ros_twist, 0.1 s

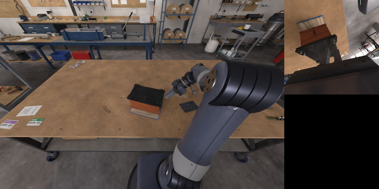R 448 -10 251, -6 63 -78, -97 15 20, 15. Base. Head 0 45. Camera 22 153 698, 70 0 -71, 0 -100 0

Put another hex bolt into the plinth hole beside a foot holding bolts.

twist: {linear: {x: 0.052, y: -0.050, z: 0.028}, angular: {x: 0.04, y: 0.48, z: -0.97}}
gripper: {position: 0.012}
cmd_vel: {linear: {x: 0.000, y: 0.000}, angular: {z: 0.00}}
head: {pan: 0.00, tilt: 0.00}
